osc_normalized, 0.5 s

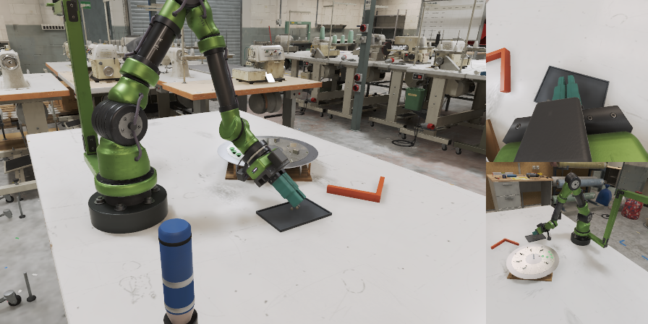R 322 -203 42, 34 -70 -63, -90 -43 -1, 6. Camera -172 -743 401, 51 79 -35, 84 -54 1

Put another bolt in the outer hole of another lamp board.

[0.223, 0.328, 0.129, 0.336, -0.033, 0.369, 1.00]
